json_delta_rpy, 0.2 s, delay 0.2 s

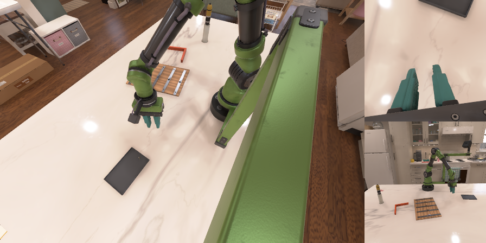R 235 274 73, -7 14 -99, 90 43 -1, 26. Camera 12 442 530, 24 -44 -87, -88 -48 0

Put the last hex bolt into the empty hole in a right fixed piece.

{"arm": {"position": {"x": -2.2, "y": 39.2, "z": -6.6}, "rotation": {"roll": 5.0, "pitch": 4.2, "yaw": 10.0}}}
